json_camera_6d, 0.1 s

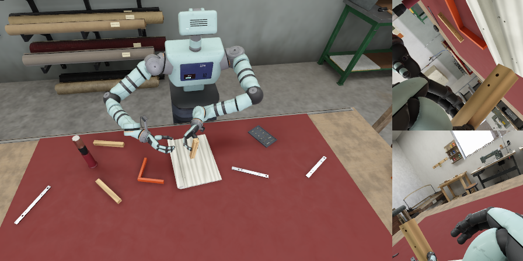R -117 60 1005, 94 2 33, 21 73 -65, 45, tips 12 11 104, 20 68 106, 5 68 105. L -12 83 1034, 32 81 -50, 95 -24 22, 16, tips 14 -27 103, 20 -56 105, 5 -55 104. Base. Camera 981, 1 -66 -75
{"right": {"position": [-0.117, 0.060, 1.005], "rotation": [0.257, -0.679, -0.688, 0.210, 0.734, -0.646], "gripper": 0.045, "thumb": [0.012, 0.011, 0.104], "index": [0.020, 0.068, 0.106], "middle": [0.005, 0.068, 0.105]}, "left": {"position": [-0.012, 0.083, 1.034], "rotation": [-0.058, 0.539, 0.840, 0.947, -0.238, 0.218], "gripper": 0.016, "thumb": [0.014, -0.027, 0.103], "index": [0.020, -0.056, 0.105], "middle": [0.005, -0.055, 0.104]}, "base": [0.000, 0.000, 0.000]}

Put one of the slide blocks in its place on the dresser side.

{"right": {"position": [-0.135, 0.056, 1.011], "rotation": [0.399, -0.679, -0.616, 0.244, 0.726, -0.643], "gripper": 0.045, "thumb": [0.012, 0.011, 0.104], "index": [0.020, 0.068, 0.106], "middle": [0.005, 0.068, 0.105]}, "left": {"position": [-0.010, 0.089, 1.035], "rotation": [-0.124, 0.452, 0.883, 0.904, -0.315, 0.289], "gripper": 0.001, "thumb": [0.015, -0.047, 0.095], "index": [0.019, -0.045, 0.102], "middle": [0.005, -0.046, 0.101]}, "base": [0.000, 0.000, 0.000]}
